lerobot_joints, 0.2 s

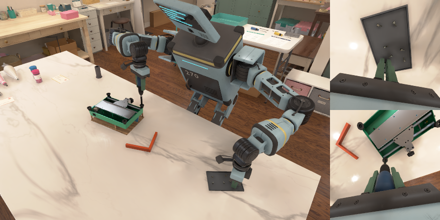R joints 138 41 -89 117 -75 95 -94, 439 -160 216, 2 0 -100, -17 -99 0, 34. L joints 110 69 -91 90 -94 79 -55, 512 466 16, 0 0 -100, -98 -22 0, 6. Torso joints 344. Base. Camera 1126 597 827, -61 -52 -60, -65 76 1
{"right_j1.pos": 137.8, "right_j2.pos": 41.3, "right_j3.pos": -89.4, "right_j4.pos": 116.6, "right_j5.pos": -74.8, "right_j6.pos": 94.9, "right_j7.pos": -94.1, "right_grip.pos": 31, "left_j1.pos": 110.1, "left_j2.pos": 68.6, "left_j3.pos": -90.5, "left_j4.pos": 90.1, "left_j5.pos": -94.4, "left_j6.pos": 78.9, "left_j7.pos": -55.4, "left_grip.pos": 6, "t1.pos": 343.6, "forward.pos": 0.0, "left.pos": 0.0, "turn_left.pos": 0.0}

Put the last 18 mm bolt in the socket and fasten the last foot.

{"right_j1.pos": 137.7, "right_j2.pos": 41.4, "right_j3.pos": -89.4, "right_j4.pos": 116.5, "right_j5.pos": -74.8, "right_j6.pos": 94.7, "right_j7.pos": -94.2, "right_grip.pos": 0, "left_j1.pos": 109.6, "left_j2.pos": 68.5, "left_j3.pos": -90.0, "left_j4.pos": 90.3, "left_j5.pos": -94.6, "left_j6.pos": 79.0, "left_j7.pos": -47.1, "left_grip.pos": 5, "t1.pos": 343.7, "forward.pos": 0.0, "left.pos": 0.0, "turn_left.pos": 0.0}
